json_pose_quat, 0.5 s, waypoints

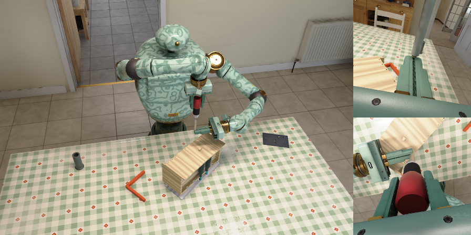R 469 49 447, 0 0 -100, 1 -100 0, 36. L 468 58 281, -1 -100 -7, -100 1 1, 2. Base. Camera 1487 -243 1318, -73 14 -67, 18 98 1
{"right": {"position": [0.469, 0.049, 0.447], "rotation": [0.001, -1.000, -0.004, 0.001], "gripper": 0.036}, "left": {"position": [0.468, 0.058, 0.281], "rotation": [0.484, 0.518, -0.518, 0.478], "gripper": 0.002}, "base": [0.000, 0.000, 0.000]}

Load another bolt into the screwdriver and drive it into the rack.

{"right": {"position": [0.469, 0.049, 0.445], "gripper": 0.000}, "left": {"position": [0.468, 0.058, 0.291], "rotation": [0.486, 0.515, -0.517, 0.481], "gripper": 0.000}}
